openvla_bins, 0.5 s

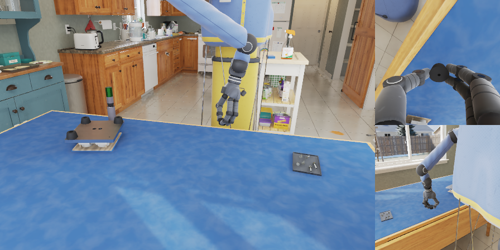R 167 -27 1259, -25 93 27, 38 35 -86, 32, tips 0 -26 175, 15 28 177, -15 27 178. Base. Camera 522, 0 -93 -38

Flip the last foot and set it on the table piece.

128 128 128 128 128 128 29 128 127 129 128 128 128 128 128 128 127 105 128
